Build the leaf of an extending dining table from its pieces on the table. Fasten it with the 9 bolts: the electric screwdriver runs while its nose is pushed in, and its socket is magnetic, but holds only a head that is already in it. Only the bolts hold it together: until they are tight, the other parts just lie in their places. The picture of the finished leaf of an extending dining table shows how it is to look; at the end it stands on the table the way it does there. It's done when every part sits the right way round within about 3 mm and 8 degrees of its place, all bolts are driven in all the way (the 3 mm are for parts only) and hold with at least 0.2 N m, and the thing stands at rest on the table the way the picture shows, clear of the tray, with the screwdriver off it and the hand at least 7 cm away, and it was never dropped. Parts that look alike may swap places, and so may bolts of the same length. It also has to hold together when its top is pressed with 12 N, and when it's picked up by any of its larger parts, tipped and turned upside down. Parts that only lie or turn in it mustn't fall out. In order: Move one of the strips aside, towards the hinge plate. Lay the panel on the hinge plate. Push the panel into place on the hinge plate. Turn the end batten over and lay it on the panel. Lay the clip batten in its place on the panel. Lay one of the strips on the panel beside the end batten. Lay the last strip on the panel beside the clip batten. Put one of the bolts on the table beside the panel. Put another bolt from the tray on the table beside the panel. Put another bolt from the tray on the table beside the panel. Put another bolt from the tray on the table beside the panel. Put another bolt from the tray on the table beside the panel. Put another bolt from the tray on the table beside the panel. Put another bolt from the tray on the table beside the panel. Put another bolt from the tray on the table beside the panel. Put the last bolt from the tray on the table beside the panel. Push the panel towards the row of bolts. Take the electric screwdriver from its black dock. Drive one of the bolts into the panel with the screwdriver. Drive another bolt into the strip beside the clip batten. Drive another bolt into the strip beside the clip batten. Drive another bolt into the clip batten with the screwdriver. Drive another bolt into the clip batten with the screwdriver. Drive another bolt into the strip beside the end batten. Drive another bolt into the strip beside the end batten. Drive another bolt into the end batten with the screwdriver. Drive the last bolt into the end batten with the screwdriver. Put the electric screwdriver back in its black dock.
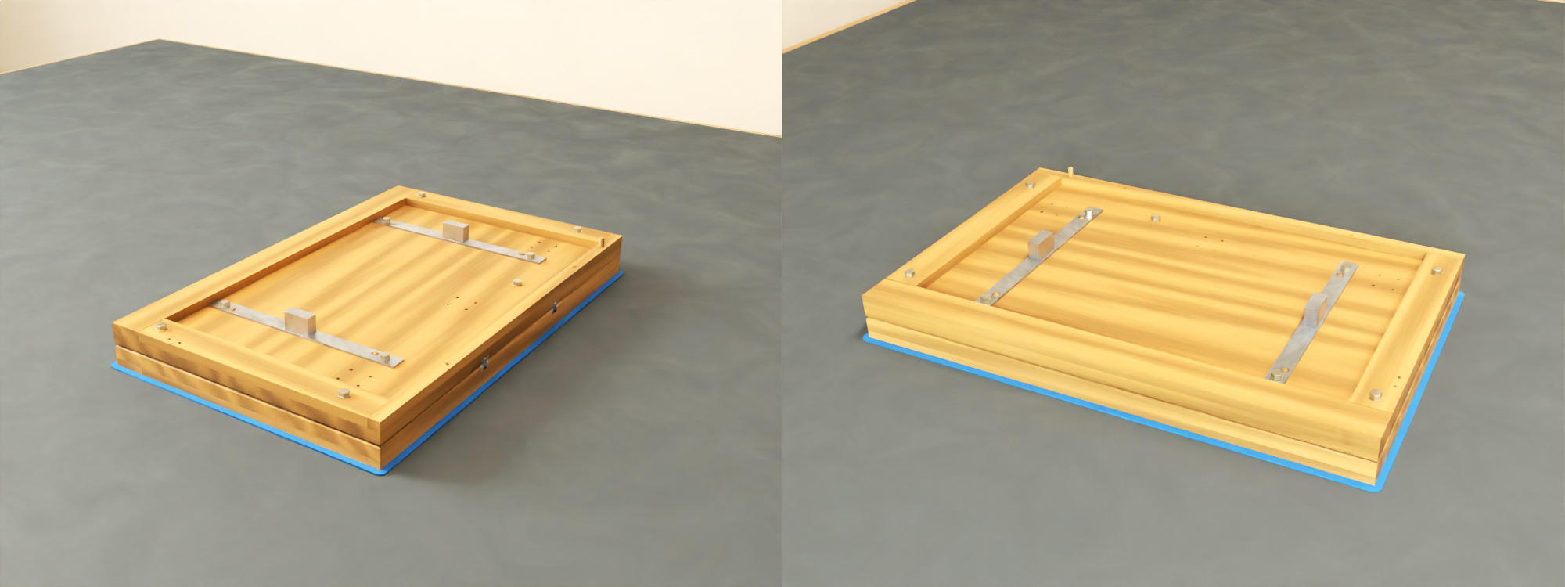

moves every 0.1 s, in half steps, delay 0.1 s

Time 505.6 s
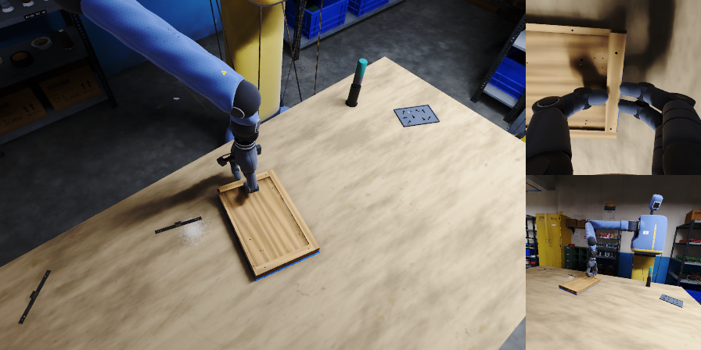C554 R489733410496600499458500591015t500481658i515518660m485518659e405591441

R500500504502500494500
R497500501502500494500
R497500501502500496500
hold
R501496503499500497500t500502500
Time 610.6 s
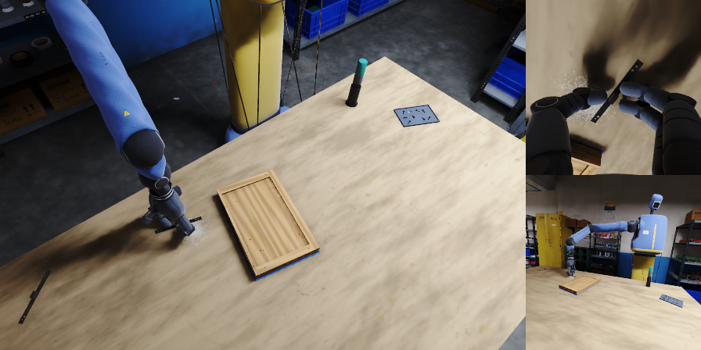C554 R438740374500600500421500562017t500479659i515519660m485519660e387600455

R499504502
R501502503
R502502505
R500504504
R501496503
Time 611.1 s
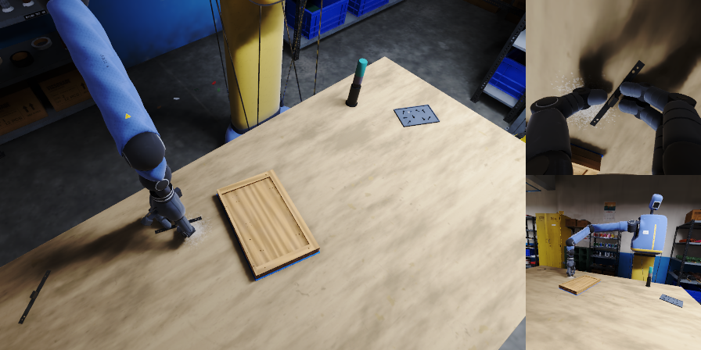C554 R438742374500600500421500562017t500479659i515519659m485519660e388601455

R501494503
Ri500501501
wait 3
Rt500501500
R501494503t500503499i500499499m500499499
R501492503t500504498i500497499m500497499
R501492503t500504498i500496499m500496499
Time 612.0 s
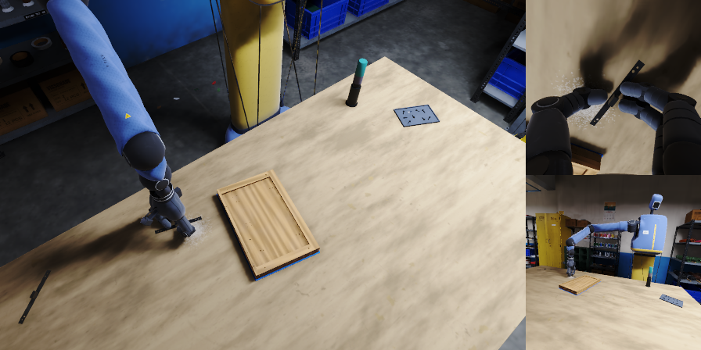C554 R438741374500600500421500561016t500481658i515519660m485519660e388601455

Rt500503498i500497499m500497499
Rt500503499i500497499m500497499
hold
Rt500502500
Rt500502500i500498500m500498500
hold
Rt500502500i500498500m500498500
Rt500502500i500498500m500498500
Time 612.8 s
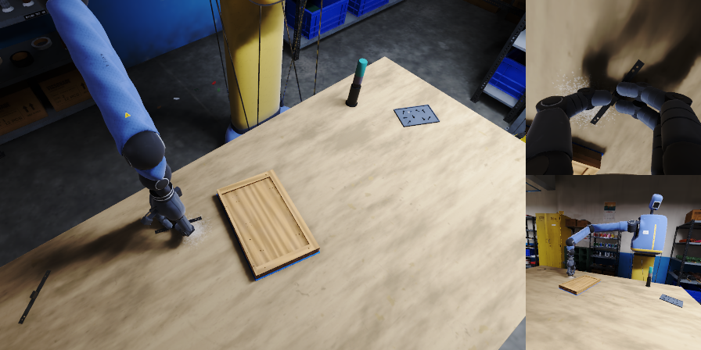C554 R438741374500600500421500562003t500487656i515513658m485513658e388601455

Ri500498500m500498500
Rt500502500i500498500m500498500
Ri500498500m500498500
Rt500502500m500497500
Ri500498500
Rt500503499
Rm500496499
Ri500499500
Rt500503499
Ri500499500
Rm500495498
hold
Rt500504499
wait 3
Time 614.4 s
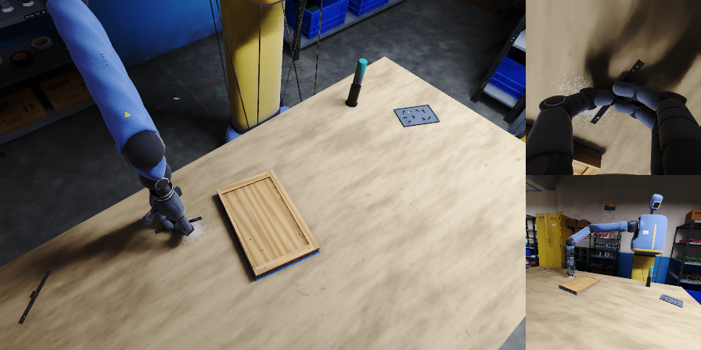C554 R438741374500600500421500562000t500489658i515508658m485512660e388601455

R498496504t500503498
R498492504
R499488502t500504498i500499500m500494497
R502476501
R502464501
R504454502
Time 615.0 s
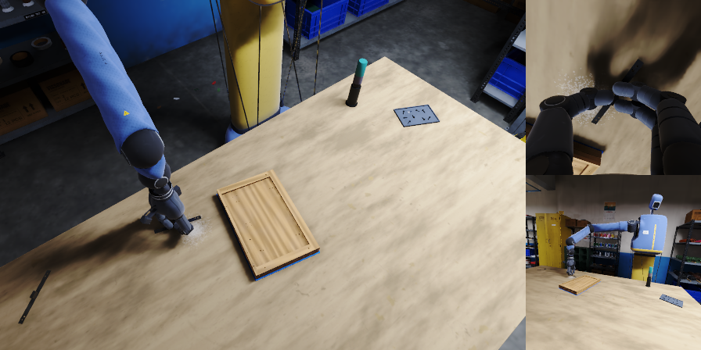C554 R438738374500600500421500562000t500489658i515508658m485513660e387599456

R508450501
R520448499500498500500
R534450496
R549458492
R563470489502498501500
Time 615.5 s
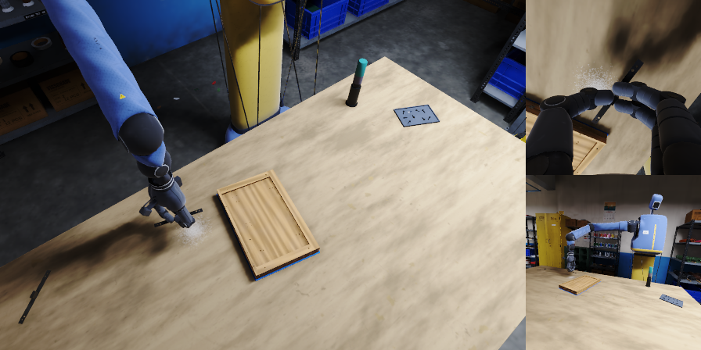C554 R443726373500600500421501561000t500489658i515507658m485513660e387597455

R573478484
R582482484500498500500
R587486483500498500500
R585486483500496500500
R583488482
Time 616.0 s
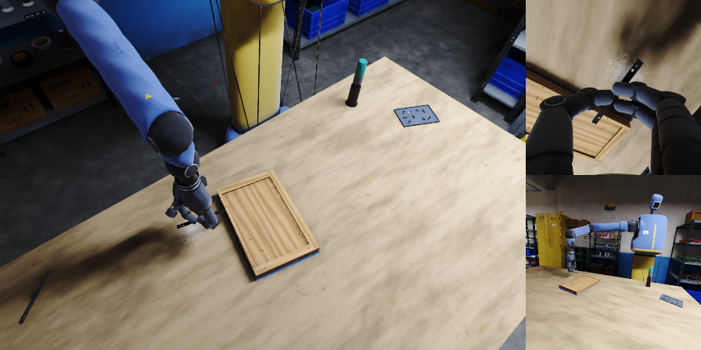C554 R461722369501600500420500560000t500489658i515507658m485513660e396602448

R582492484
R584496484499498502500e565520462
R584500484
R587502483500496500500
R586504481e577512464
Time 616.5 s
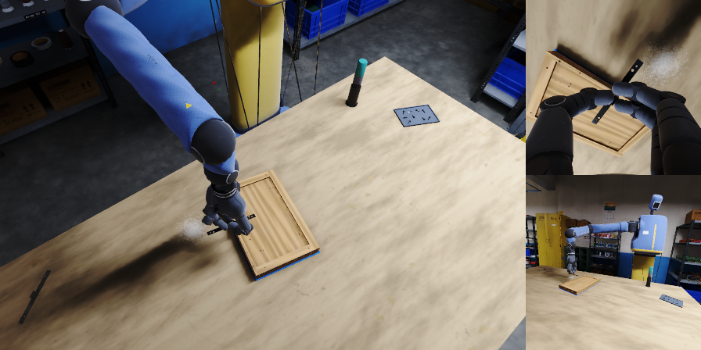C554 R485721363500600500418500558000t500489658i515507658m485513660e415608437

R584506480498498499500
R582504479497498501500e578508467
R578510484
R573510484498498499500
R560518490
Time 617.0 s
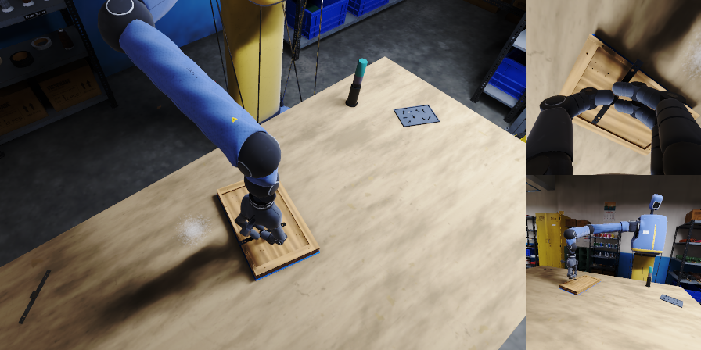C554 R505724357500600500417500556000t500489658i515507658m485513660e430609430

R547522491498498499500
R534524496
R520522499
R507516503
R503510503
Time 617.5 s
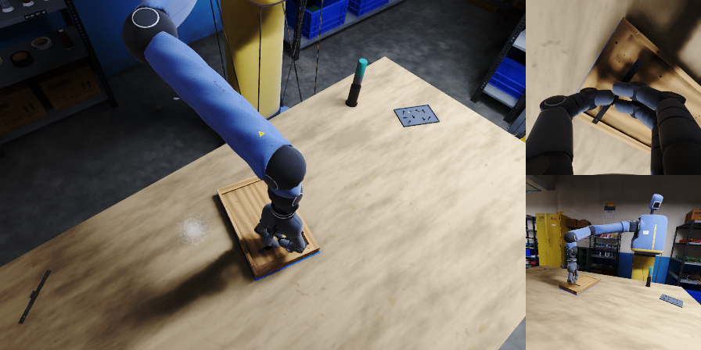C554 R516730355500600500416500555000t500489658i515507658m485513660e441614428

hold
R501498503
hold
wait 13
Rm500493497
hold
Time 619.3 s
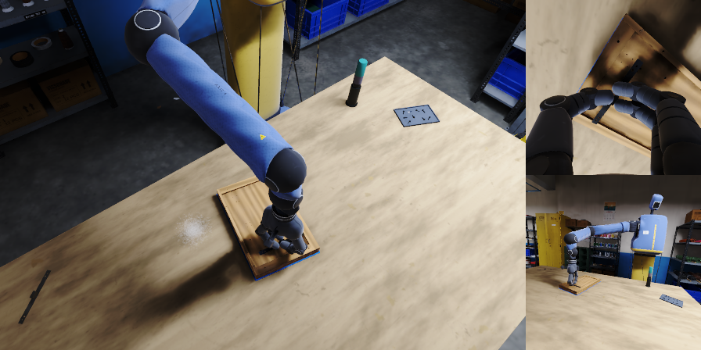C554 R516732355500600500416500555000t500489658i515507658m485513660e442615428

hold
Ri500499500
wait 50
Rm500493496
hold
hold
R498496506
R495498507500502500500
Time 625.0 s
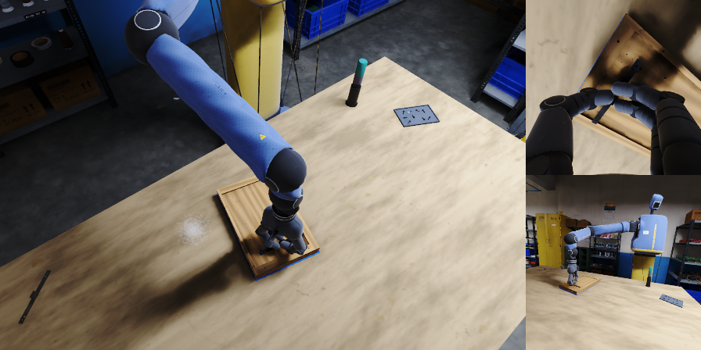C554 R516732355500600500416500555000t500489658i515507658m485512661e442615428

R493498508500504500500
R494496510500504500500
R494494509500504500500
R495496507
R498500504
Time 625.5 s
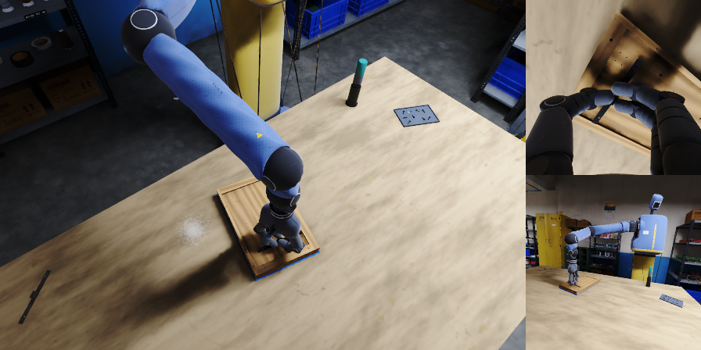C554 R515732356500600500418500557000t500489658i515507658m485512661e440615428

R501504503
R501504503
R501500503
hold
hold
hold
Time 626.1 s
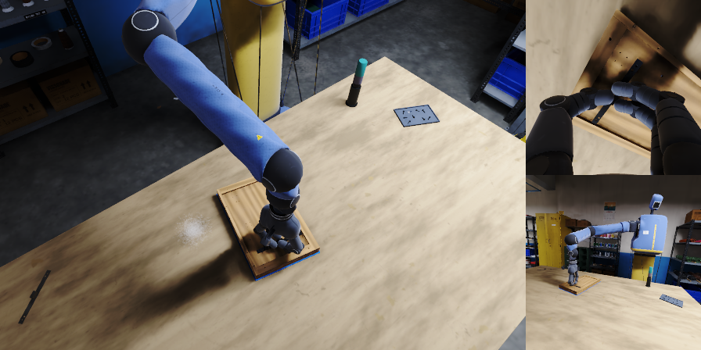C554 R515734356500600500418500558000t500489658i515507658m485512660e440615428

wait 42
Rt500504498
hold
hold
hold
hold
hold
hold
hold
hold
hold
hold
hold
hold
hold
hold
hold
hold
hold
hold
hold
hold
hold
hold
hold
hold
hold
R500498504
R502498505
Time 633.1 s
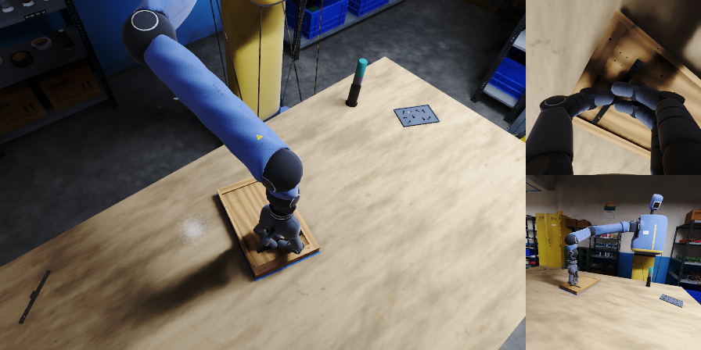C554 R515734356500600500418500558000t500489659i515507658m485512661e440615428

R502498505
hold
hold
R498498504
R499498502
hold
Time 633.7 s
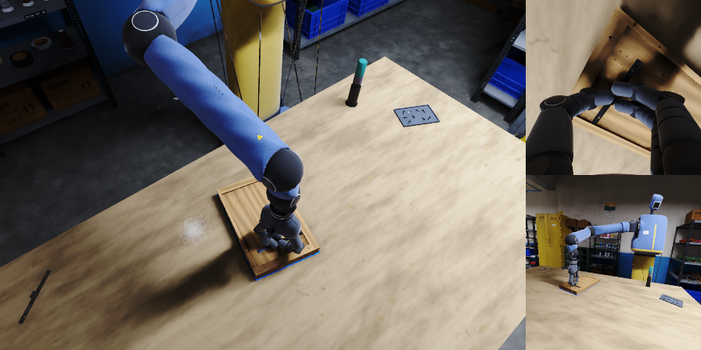C554 R515734357500600500418500558000t500489659i515507658m485512661e440616428

R502498501
hold
R501498503
R503498503
R500498504
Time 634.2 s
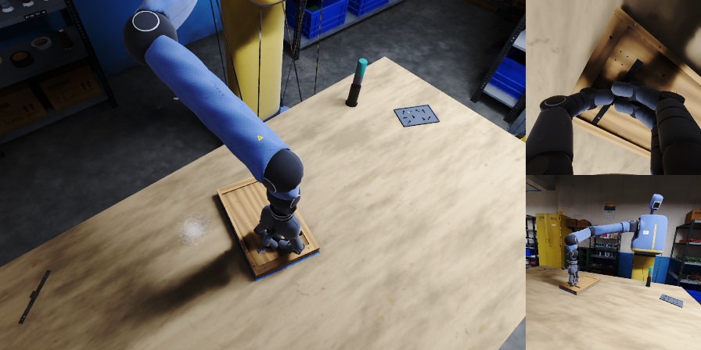C554 R515734357500600500418500558000t500489659i515507658m485512660e441616428

R500498506
hold
R498496506
Rt500504497m500495498
R499496502
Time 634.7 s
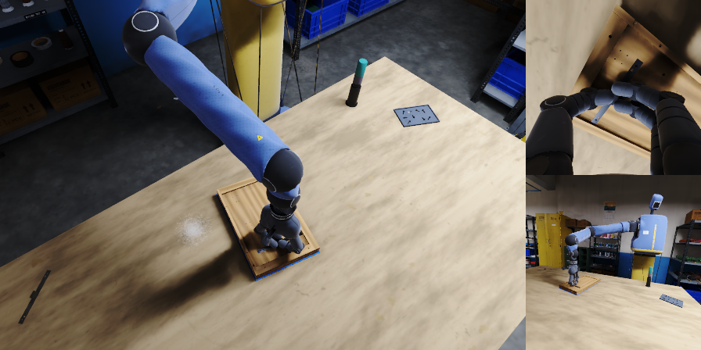C554 R515734357500600500418500558000t500489659i515507658m485511660e440616428

R502498501
hold
Rt500504498
hold
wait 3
Re509532506
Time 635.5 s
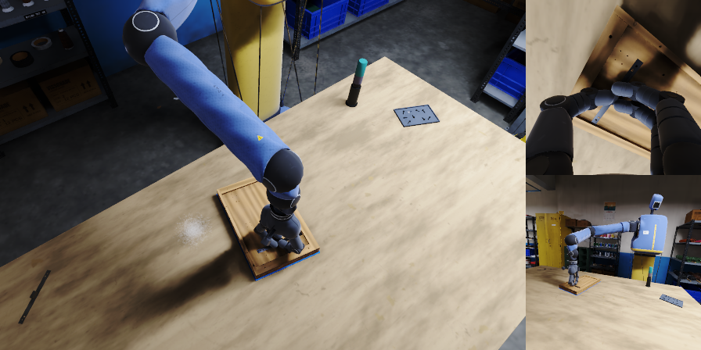C554 R515734357500600500418500558000t500490658i515507658m485512660e440616428

hold
hold
hold
hold
hold
hold
hold
hold
hold
hold
hold
hold
hold
hold
hold
hold
hold
hold
hold
hold
hold
hold
hold
hold
hold
hold
hold
hold
hold
hold
Rm500495498
Rt500504498
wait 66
R499496502
Rt500502499m500497499
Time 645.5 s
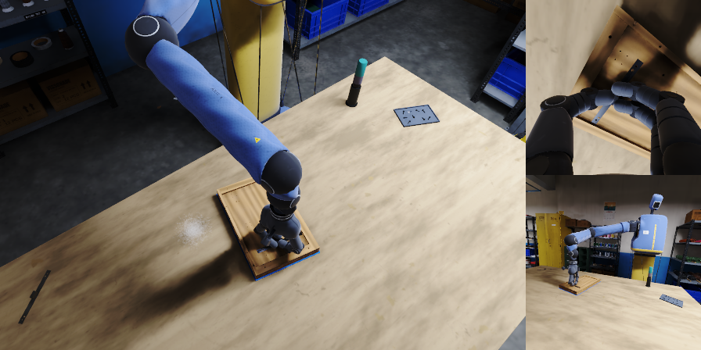C554 R515734357500600500418500558000t500490658i515507658m485512660e440619429

Rt500499500m500499500
Rt500497500i500503500m500502500
Rt500496500i500505500m500504500
Rt500495500i500507500m500505500
Rt500492500i500509501m500506500
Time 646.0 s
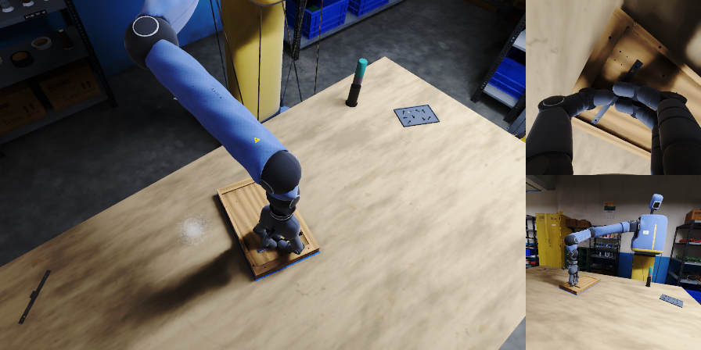C554 R515735357500600500418500558002t500487658i515510658m485514660e440619429

Ri500508502
Rt500495501
hold
hold
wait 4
R501492503
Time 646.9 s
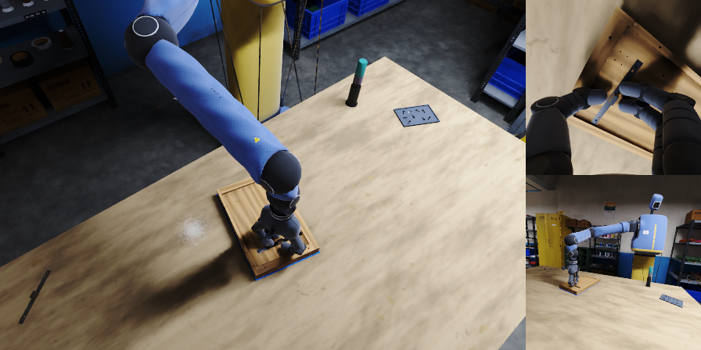C554 R515734357500600500418500558017t500479659i515518660m485519660e440619429

R501486503e509492495
R500476504e505480493
R498466504
R498466504e502480494
R503472503
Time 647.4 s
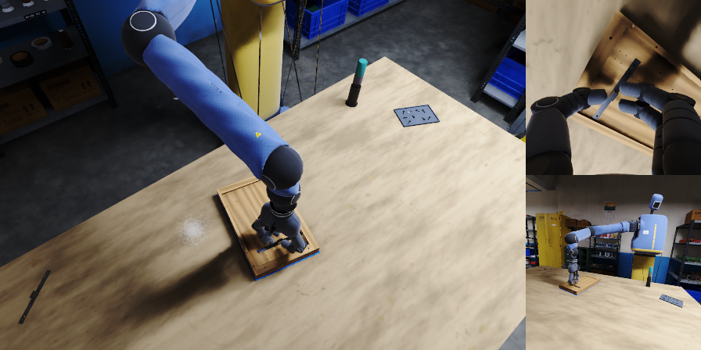C554 R515731357500600500418500558017t500479659i515518660m485519660e439615429

R503480503e511486494
hold
hold
hold
hold
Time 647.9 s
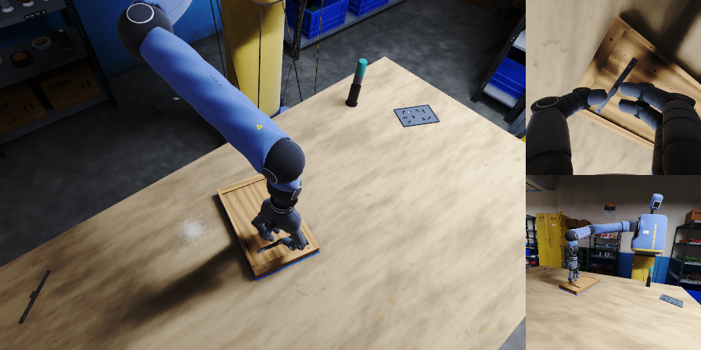C554 R515727357500600500418500558017t500479659i515518660m485519660e439612428

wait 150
R501492503
R501490503e509492495
R501484503
R501478503e509482493
R501474503
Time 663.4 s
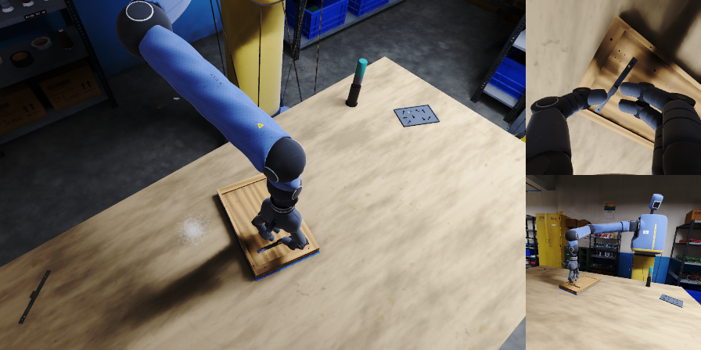C554 R515726357500600500418500557017t500479659i515518660m485519660e439610428

R501474503
R498478504
R499482502e507488494
R499488502
hold
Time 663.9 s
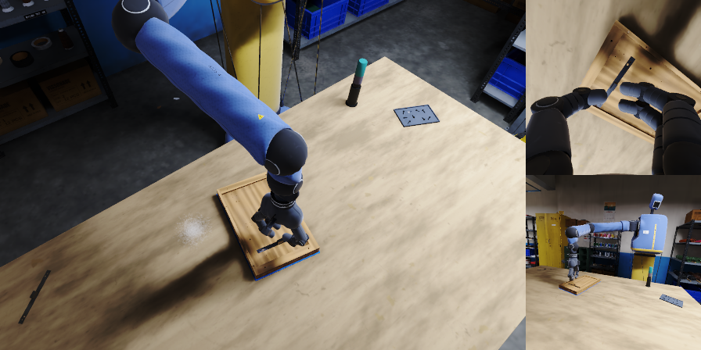C554 R515721357501600500418500557017t500479659i515518660m485519660e438605427

hold
hold
hold
B500498500
B500494500
B500488500
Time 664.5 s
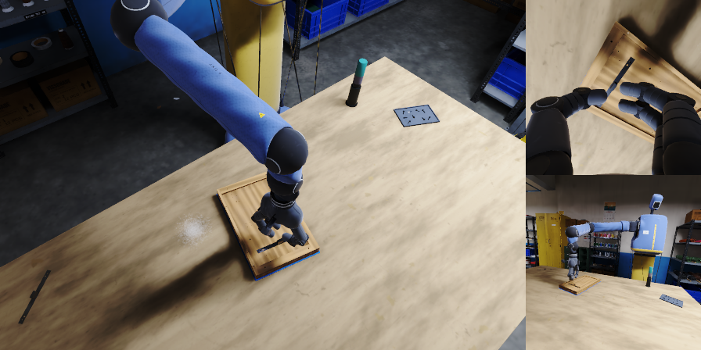C554 R515720356500600500418500558017t500479659i515518660m485519660e438605427

B500482500
B500477500
B500472499
B501467499
B501464500
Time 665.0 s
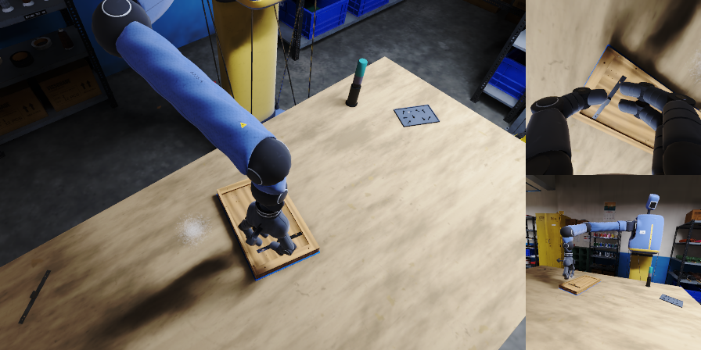C554 R504720348500600500418500558017t500479659i515518660m485519660e427605418

B500460500
B500457499
B500456499
B500455499
B501454499
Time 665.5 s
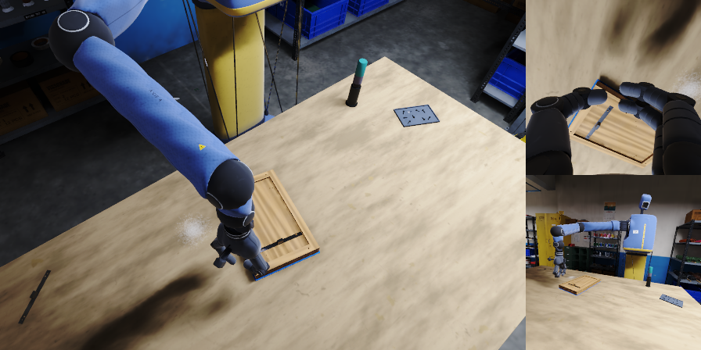C554 R486721334500600500418500558017t500479659i515518660m485519660e409605405

B501454499
B500456499
B500459499
B500461500
B500465500
